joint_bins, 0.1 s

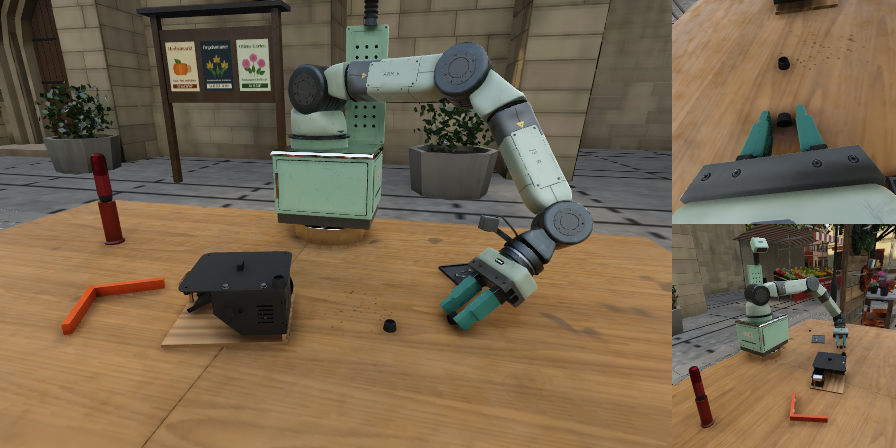R joints -68 82 -18 66 -25 68 -39, 381 309 20, 35 -70 -62, -89 -45 0, 34. Camera 934 229 353, -92 -21 -32, -22 97 0

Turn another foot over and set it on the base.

133 120 132 139 130 114 125 93
